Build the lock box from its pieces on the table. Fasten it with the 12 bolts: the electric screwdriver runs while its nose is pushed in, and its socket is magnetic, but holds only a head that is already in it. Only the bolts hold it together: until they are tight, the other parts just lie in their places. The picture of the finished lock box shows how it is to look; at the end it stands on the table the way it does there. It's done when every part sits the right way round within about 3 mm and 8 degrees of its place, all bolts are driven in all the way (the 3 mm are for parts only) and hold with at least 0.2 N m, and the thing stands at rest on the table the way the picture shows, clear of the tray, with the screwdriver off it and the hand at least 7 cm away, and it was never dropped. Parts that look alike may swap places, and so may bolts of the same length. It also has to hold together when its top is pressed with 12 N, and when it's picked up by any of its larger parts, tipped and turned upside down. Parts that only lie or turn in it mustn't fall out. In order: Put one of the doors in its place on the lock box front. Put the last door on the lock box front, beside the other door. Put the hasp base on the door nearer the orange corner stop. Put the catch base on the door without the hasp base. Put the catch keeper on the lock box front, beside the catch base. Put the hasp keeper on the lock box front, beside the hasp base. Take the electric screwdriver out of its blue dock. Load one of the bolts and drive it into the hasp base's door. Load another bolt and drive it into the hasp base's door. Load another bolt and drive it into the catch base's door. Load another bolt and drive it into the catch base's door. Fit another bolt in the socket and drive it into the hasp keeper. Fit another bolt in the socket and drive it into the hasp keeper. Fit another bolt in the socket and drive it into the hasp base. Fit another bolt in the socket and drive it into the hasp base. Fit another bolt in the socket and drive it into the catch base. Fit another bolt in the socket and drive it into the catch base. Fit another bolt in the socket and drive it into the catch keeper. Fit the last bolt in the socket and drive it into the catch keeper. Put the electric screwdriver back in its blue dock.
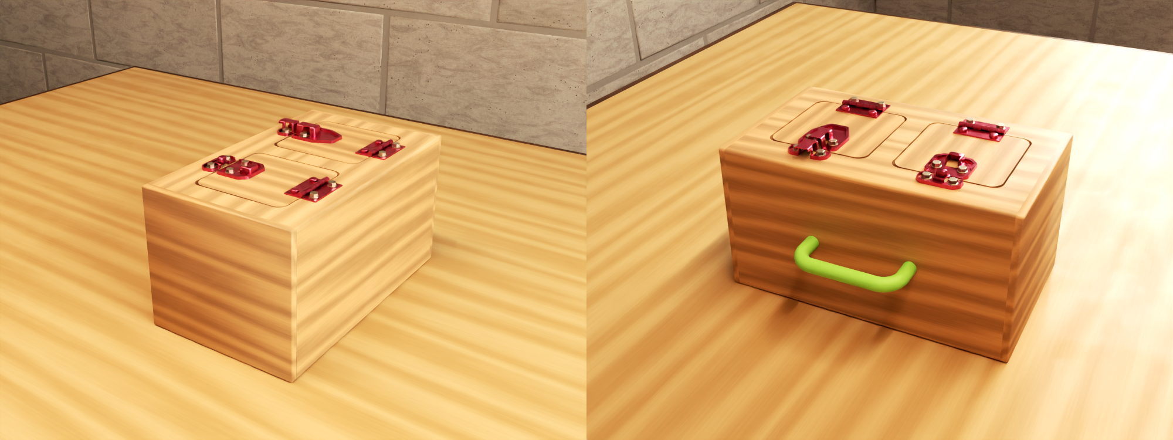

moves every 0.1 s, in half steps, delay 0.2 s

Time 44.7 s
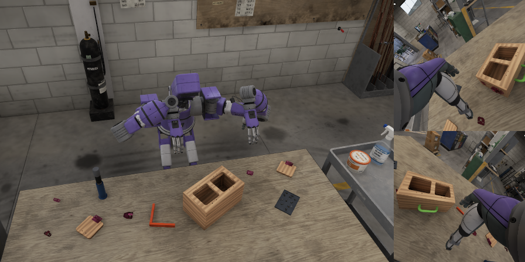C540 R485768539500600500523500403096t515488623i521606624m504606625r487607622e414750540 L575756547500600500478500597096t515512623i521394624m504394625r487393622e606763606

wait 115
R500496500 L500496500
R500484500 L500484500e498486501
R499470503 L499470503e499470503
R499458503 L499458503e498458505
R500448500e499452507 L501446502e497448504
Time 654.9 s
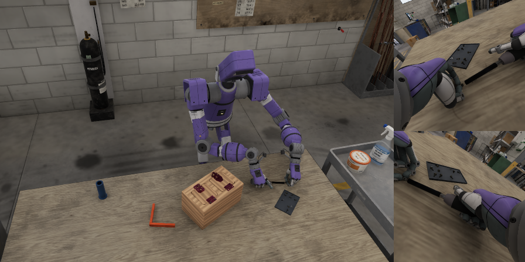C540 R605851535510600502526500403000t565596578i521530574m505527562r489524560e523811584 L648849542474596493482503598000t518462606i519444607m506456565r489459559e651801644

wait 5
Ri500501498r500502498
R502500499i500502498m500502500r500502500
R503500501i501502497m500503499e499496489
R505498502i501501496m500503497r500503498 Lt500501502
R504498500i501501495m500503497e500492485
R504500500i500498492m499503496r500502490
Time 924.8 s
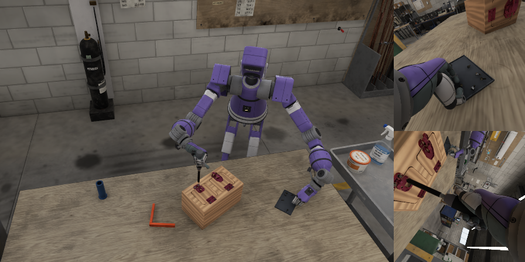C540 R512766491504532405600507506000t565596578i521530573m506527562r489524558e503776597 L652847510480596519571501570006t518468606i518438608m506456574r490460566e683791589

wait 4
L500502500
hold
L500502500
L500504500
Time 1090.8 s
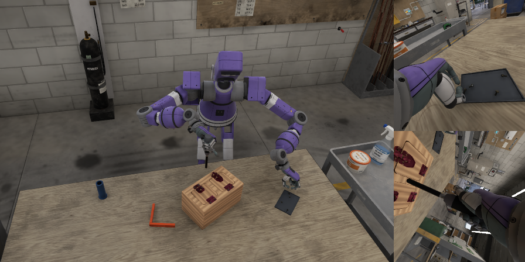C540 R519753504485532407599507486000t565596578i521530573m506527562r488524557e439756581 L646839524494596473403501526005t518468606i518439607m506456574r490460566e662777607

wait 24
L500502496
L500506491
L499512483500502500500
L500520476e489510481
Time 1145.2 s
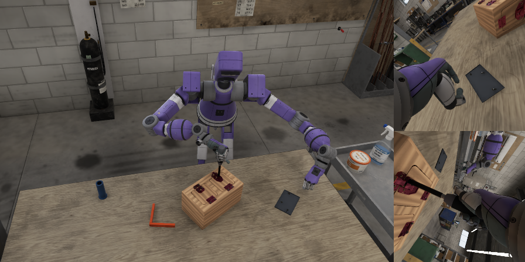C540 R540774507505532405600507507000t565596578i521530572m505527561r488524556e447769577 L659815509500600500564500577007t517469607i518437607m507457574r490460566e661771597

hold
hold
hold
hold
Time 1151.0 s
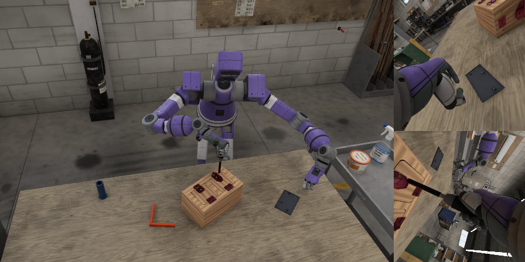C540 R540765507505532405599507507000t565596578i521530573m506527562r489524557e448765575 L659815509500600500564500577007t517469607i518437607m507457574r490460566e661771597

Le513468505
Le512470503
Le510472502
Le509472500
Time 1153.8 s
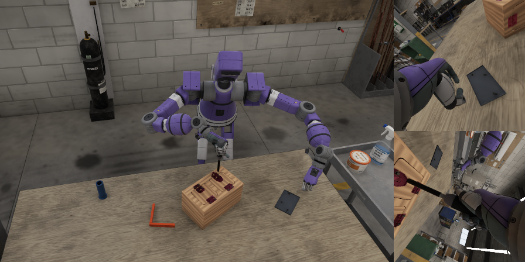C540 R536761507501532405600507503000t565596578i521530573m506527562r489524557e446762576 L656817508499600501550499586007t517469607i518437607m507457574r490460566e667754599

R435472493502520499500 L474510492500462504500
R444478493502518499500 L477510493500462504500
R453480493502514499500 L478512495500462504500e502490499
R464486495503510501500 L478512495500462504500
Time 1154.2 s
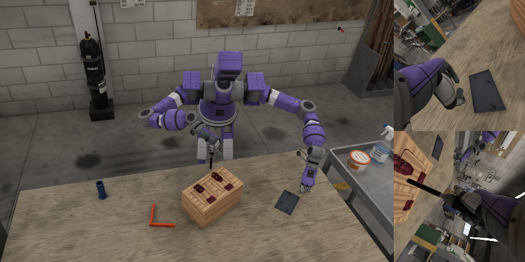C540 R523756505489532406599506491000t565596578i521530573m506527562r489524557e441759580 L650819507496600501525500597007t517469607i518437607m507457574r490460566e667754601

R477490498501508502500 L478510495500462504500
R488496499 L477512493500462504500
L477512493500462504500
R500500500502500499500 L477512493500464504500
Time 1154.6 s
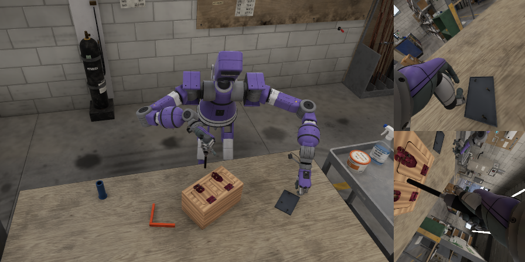C540 R517754504484532407599507485000t565596578i521530573m506527562r489524557e439757582 L646822505493600499496500600007t517469607i518437607m507457574r490460566e667753600

L475512494500462504500
L476512496499462503500
L476512496497462504500
L478512495497462504500
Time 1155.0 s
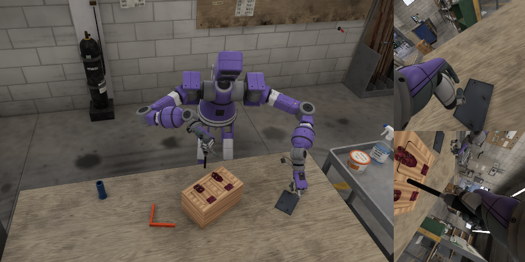C540 R517754504484533407599507485000t565596578i521530573m506527562r489524557e439757582 L640824504490599497469500595007t517469607i518437607m507457574r490460566e665755597

L477510493497462504500
L476512496499462503500
L476510496499462503500e479512470
L476512496497462504500
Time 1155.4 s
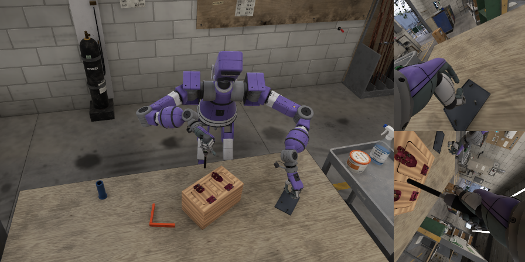C540 R517754504484533407599507485000t565596578i521530573m506527562r489524557e439757582 L635827503489599492444501583007t517469607i518437607m507457574r490460566e662759592

L477512493497464504500
L478512495496464502500
L478512495496464502500
L475512494498464501500
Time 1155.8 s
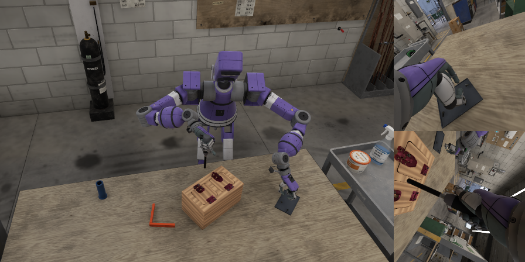C540 R517754504484533407599507485000t565596578i521530573m506527562r489524557e439757582 L630829501490599486423501564007t517469607i518437608m507457574r490460566e657763586

L473512495498462501500e463514464
L476512496496462502500
L476512496496464502500
L475512494496464502500
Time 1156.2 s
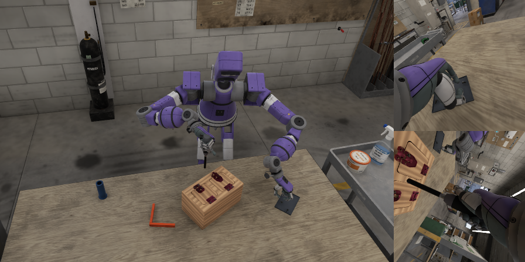C540 R517754504484533407599507485000t565596578i521530573m506527562r489524557e439757582 L625832500493598481408501539007t517469607i518437607m507457574r490460566e649767578

L475512494497464499500
L476512496497464499500
L476512496496462500500
L475512494496462500500e449512471
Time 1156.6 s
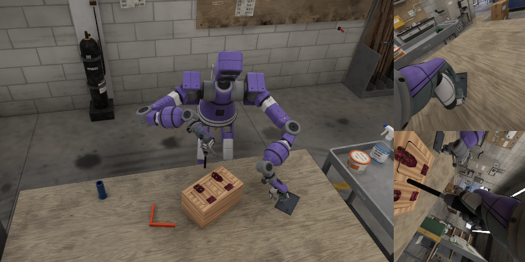C540 R517754504484533407599507485000t565596578i521530573m506527562r489524557e439757582 L620834499498597478401501513007t517469607i518437607m507457574r490460566e639771572

L475512494496462500500
L475510494497464499500
L475510494497466499500
L480510496496470497500
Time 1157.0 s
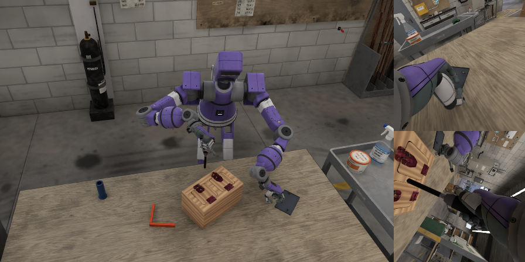C540 R517754504484533407599507485000t565596578i521530573m506527562r489524557e439757582 L615837497505597475401501484007t517469607i518437607m507457574r490460566e628774566

L483508497497474499500
L488506497497482499500
L492504497499490498500
L496502500500496500500
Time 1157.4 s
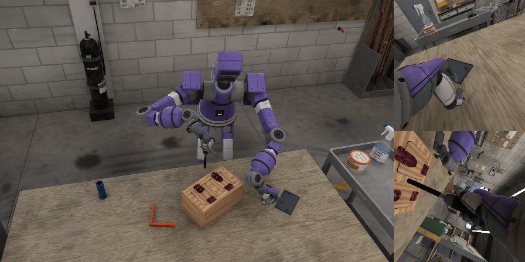C540 R517754504484533407599507485000t565596578i521530573m506527562r489524557e439757582 L612838496511596474406501465007t517469607i518437607m507457574r490460566e618776563

hold
hold
hold
hold
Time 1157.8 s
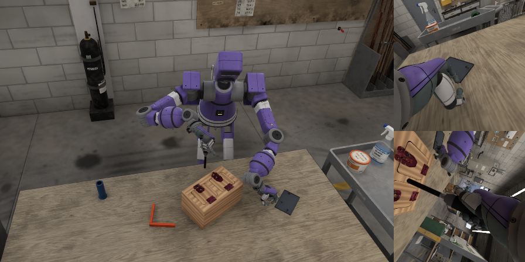C540 R517754504484533407599507485000t565596578i521530573m506527562r489524557e439757582 L611839496511596475407501464007t517469607i518437607m507457574r490460566e617776563

hold
B500498503
B501493511
B503485523
B504477535
B505472543
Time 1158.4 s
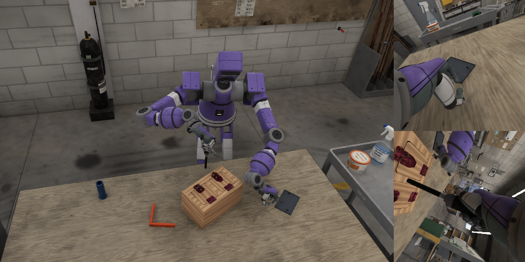C540 R520754503487532406599507489000t565596578i521530573m506527562r489524557e438757578 L614839498512596475408501461007t517469607i518437607m507457574r490460566e617776564

B506469547
B506470547
B505471545
B505475539
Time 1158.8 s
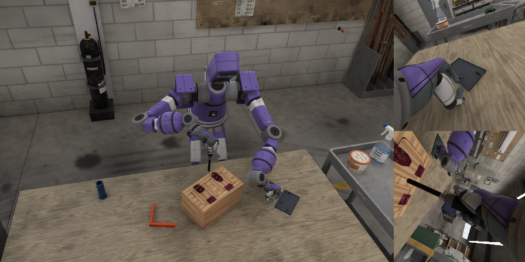C540 R526754498500533405600507502000t565596578i521530573m506527562r489524557e436757561 L620838505515596477414501449007t517469607i518437608m507457574r490460566e615776572

B504481529
B502488518
B500496506
hold
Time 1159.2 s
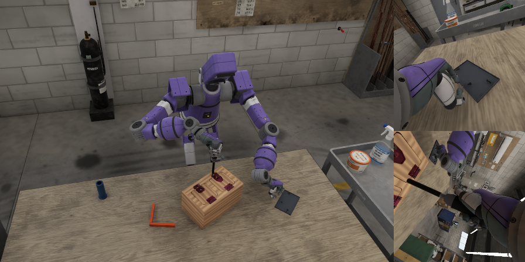C540 R531754494509533406599507511000t565596578i521530573m506527562r489524557e435757549 L624839511518596478419501441007t517469607i518437607m507457574r490460566e613776577

hold
hold
hold
hold
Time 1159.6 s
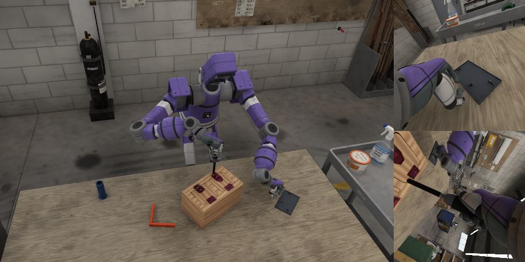C540 R532754495509533406599507512000t565596578i521530573m506527562r489524557e435757549 L625839511517596478419501441007t517469607i518437607m507457574r490460566e613776577

hold
hold
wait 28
L504504498
L509508496
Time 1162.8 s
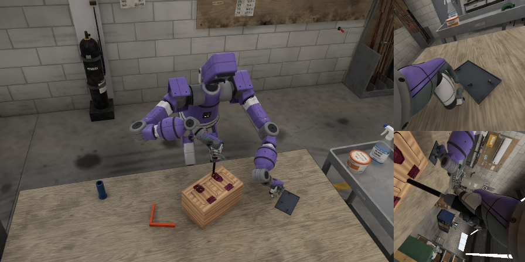C540 R532754495509533406599507512000t565596578i521530573m506527562r489524557e435757549 L624839511518596478419501441007t517469607i518437607m507457574r490460566e613776577

L515514491
L521520488500502500500
L521524488
L520524491
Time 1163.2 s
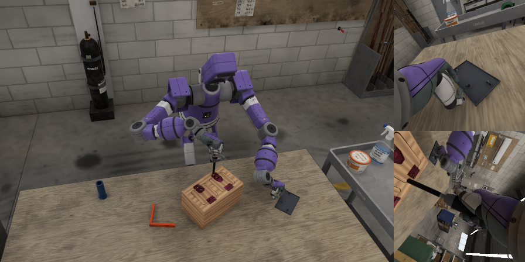C540 R532754495509533406599507512000t565596578i521530573m506527562r489524557e435757549 L628842509517596478419501441007t517469607i518437607m507457574r490460566e610777576

L513520494
L507516497
L502512499
L500508500
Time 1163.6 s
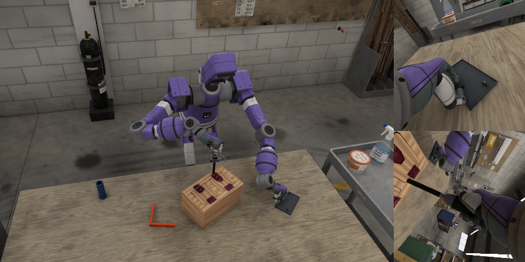C540 R532754495509533406599507512000t565596578i521530573m506527562r489524557e435757549 L631846508517596479419501441007t517469607i518437607m507457574r490460566e607778574

hold
hold
L500500500
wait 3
L500500500
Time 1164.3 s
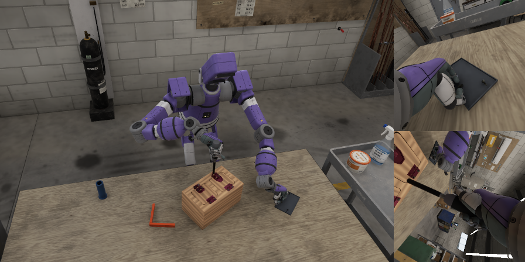C540 R532754495509533406599507512000t565596578i521530573m506527562r489524557e435757549 L631847508517596478419501441007t517469607i518437607m507457574r490460566e606778574

L500502500
hold
L500504500
hold
L500504500
hold
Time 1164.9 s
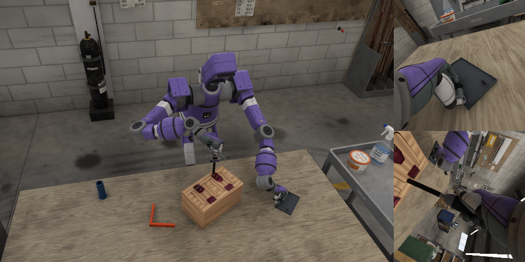C540 R532754495509533406599507512000t565596578i521530573m506527562r489524557e435757549 L631848508517596478419501441006t517468606i518437607m507457574r490460566e605778574

hold
Lt500501500
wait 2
Le494518507
Lt500501501
hold
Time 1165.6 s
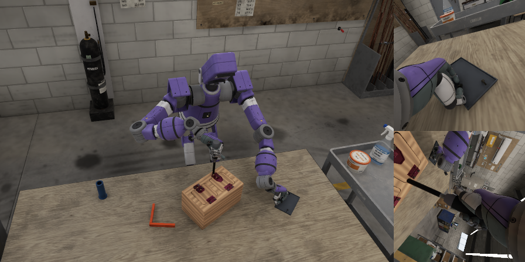C540 R532754495509533406599507512000t565596578i521530573m506527562r489524557e435757549 L631848508517596478419501441007t518469606i518437607m507457574r490460566e605780574

hold
Lt499499501i500502501
Lt499499500i500501500
L501504502t500496499i501504499m500500497r500500498
L501504502t500495498i501504498r500500497
Lm500500497
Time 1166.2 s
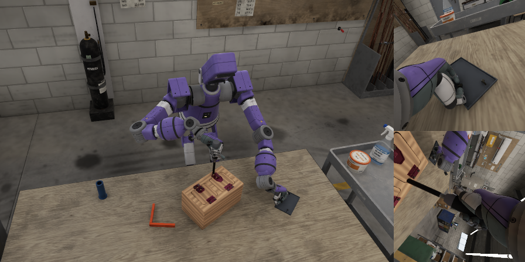C540 R532754495509533406599507512000t565596578i521530573m506527562r489524557e435757549 L631848508517596478419501441005t518468606i518439608m507457574r490460566e605781575

Li500502499m500500497r500500497
Lm500500497r500500497
Lt499498500i500501500m500500497
Li500502500m500500497r500500497
Lt500498500m500500497
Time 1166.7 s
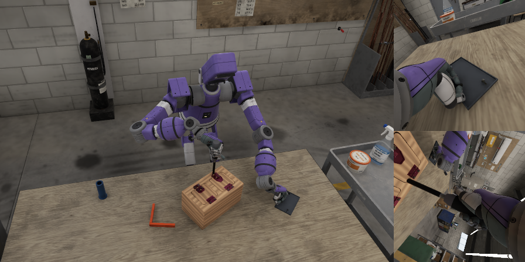C540 R532754495509533406599507512000t565596578i521530573m506527562r489524557e435757549 L631848508517596478419501441000t518464605i519442606m507457568r490460561e605781575

Lm500500497r500499498
Lt500497500i500502500m500499498
Lr500499499
Lm500499499r500499499
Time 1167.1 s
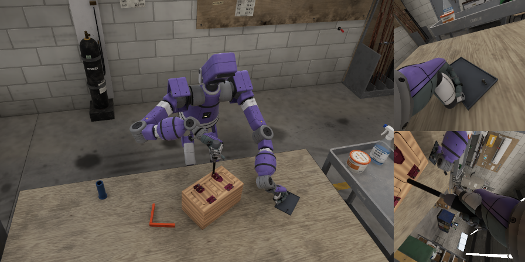C540 R532754495509533406599507512000t565596578i521530573m506527562r489524557e435757549 L631848508517596478419501441000t518462605i519444606m507456565r490459558e605781575

Lt499497499i500502499
Lr500499499
Lt500497499
hold
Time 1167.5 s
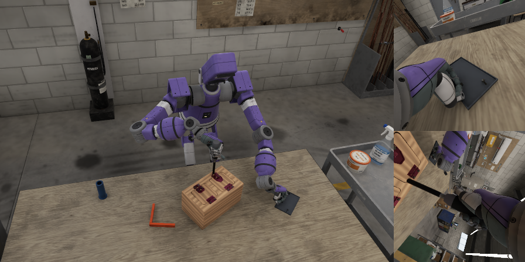C540 R532754495509533406599507512000t565596578i521530573m506527562r489524557e435757549 L631848508517596478419501441000t518460605i519445606m507456564r490458557e605781575

hold
Li500502499
hold
hold
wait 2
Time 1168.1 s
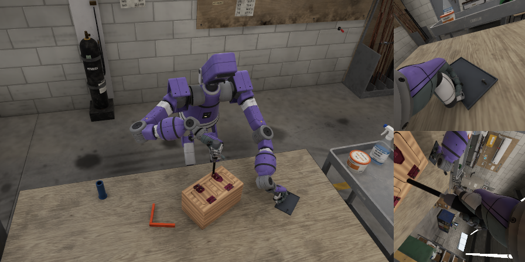C540 R532754495509533406599507512000t565596578i521530573m506527562r489524557e435757549 L631848508517596478419501441000t518460605i519445606m507456564r490457557e605781575

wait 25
L500500500
L500496500
L500490500500502500500
L501482502500506500500
L502476504500512500500
L501474506500518500500
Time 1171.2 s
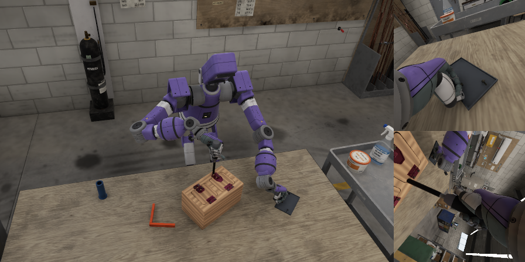C540 R532754495509533406599507512000t565596578i521530573m506527562r489524557e435757549 L631847508517596478418501442000t518460605i519445606m507456564r490457557e607780576

L500478504500516500500
hold
hold
L498500501
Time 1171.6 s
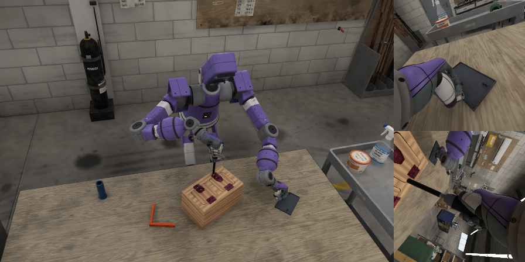C540 R532754495509533406599507512000t565596578i521530573m506527562r489524557e435757549 L631842509515596476413501451000t518460605i519445606m507456564r490457557e614780580

hold
hold
hold
hold
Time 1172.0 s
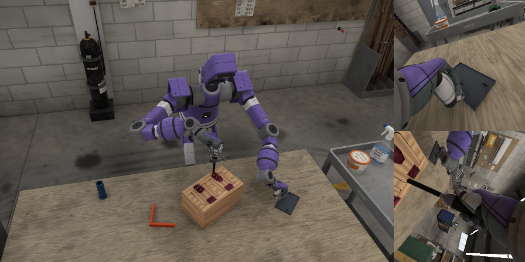C540 R532754495509533406599507512000t565596578i521530573m506527562r489524557e435757549 L631842509515596476413501451000t518460605i519445606m507456564r490457557e614780580

Le492514506
Le485526509
Le482528508
Le482528508
Le479526507
